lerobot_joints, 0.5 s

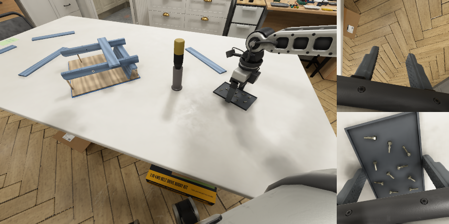R joints 106 70 -123 89 -84 72 -8, 435 -434 13, 0 1 -100, 42 -91 -1, 96. L joints 124 68 -109 124 94 -100 113, 370 314 180, 13 22 -97, -86 50 0, 47. Torso joints 294. Base. Head -20 49. Camera 113 -27 404, 62 -22 -76, -34 -94 0
{"right_j1.pos": 105.7, "right_j2.pos": 69.8, "right_j3.pos": -123.1, "right_j4.pos": 89.1, "right_j5.pos": -83.9, "right_j6.pos": 71.9, "right_j7.pos": -7.8, "right_grip.pos": 87, "left_j1.pos": 124.1, "left_j2.pos": 67.8, "left_j3.pos": -108.7, "left_j4.pos": 123.9, "left_j5.pos": 93.7, "left_j6.pos": -100.0, "left_j7.pos": 112.8, "left_grip.pos": 43, "t1.pos": 294.5, "forward.pos": 0.0, "left.pos": 0.0, "turn_left.pos": 0.0, "pan.pos": -20.0, "tilt.pos": 49.1}

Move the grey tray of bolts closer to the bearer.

{"right_j1.pos": 106.8, "right_j2.pos": 70.4, "right_j3.pos": -122.6, "right_j4.pos": 89.8, "right_j5.pos": -84.0, "right_j6.pos": 73.4, "right_j7.pos": -7.6, "right_grip.pos": 75, "left_j1.pos": 124.1, "left_j2.pos": 68.0, "left_j3.pos": -108.7, "left_j4.pos": 124.0, "left_j5.pos": 93.6, "left_j6.pos": -99.9, "left_j7.pos": 112.7, "left_grip.pos": 43, "t1.pos": 294.6, "forward.pos": 0.0, "left.pos": 0.0, "turn_left.pos": 0.0, "pan.pos": -19.9, "tilt.pos": 49.1}
